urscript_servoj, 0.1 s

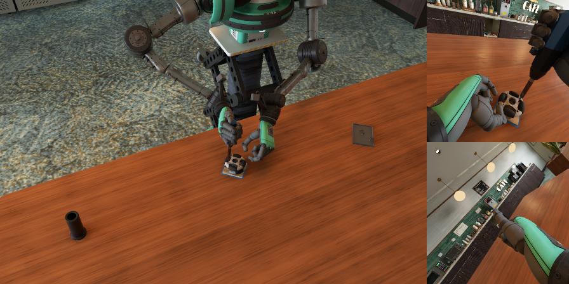R joints 9 73 -45 119 121 59 29, 508 -304 981, 88 47 4, 47 -88 9, 0, tips 65 95 80, 22 47 78, 5 45 77, -11 42 75, -30 52 79. L joints 37 -6 -64 70 6 -38 84, 462 -273 812, -5 -71 -70, -100 6 1, 12, tips 17 -27 106, 17 -67 108, 6 -43 74, -10 -40 66, -21 -39 60. Torso joints 278. Base. Camera 1253 -804 1810, -63 32 -70, 44 90 2
servoj([0.1608, 1.2781, -0.7791, 2.0829, 2.1163, 1.0383, 0.5008]) # right
rq_move(255) # right
set_thumb([0.065, 0.095, 0.080]) # right
set_index([0.022, 0.047, 0.078]) # right
set_middle([0.005, 0.045, 0.077]) # right
set_ring([-0.011, 0.042, 0.075]) # right
set_little([-0.030, 0.052, 0.079]) # right
servoj([0.6520, -0.1071, -1.1228, 1.2267, 0.1065, -0.6580, 1.4615]) # left
rq_move(222) # left
set_thumb([0.017, -0.027, 0.106]) # left
set_index([0.017, -0.067, 0.108]) # left
set_middle([0.006, -0.043, 0.074]) # left
set_ring([-0.010, -0.040, 0.066]) # left
set_little([-0.021, -0.039, 0.060]) # left
set_torso([0.278])
set_base([0.000, 0.000, 0.0000])

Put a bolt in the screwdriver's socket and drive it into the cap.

servoj([0.1597, 1.2689, -0.7815, 2.0725, 2.1000, 1.0401, 0.5151]) # right
set_thumb([0.064, 0.096, 0.080]) # right
set_index([0.022, 0.048, 0.076]) # right
set_middle([0.005, 0.046, 0.075]) # right
set_ring([-0.011, 0.043, 0.073]) # right
set_little([-0.030, 0.053, 0.079]) # right
servoj([0.6534, -0.1080, -1.1229, 1.2240, 0.1085, -0.6568, 1.4604]) # left
rq_move(221) # left
set_index([0.017, -0.066, 0.108]) # left
set_ring([-0.010, -0.040, 0.065]) # left
set_base([0.000, 0.000, -0.0001])
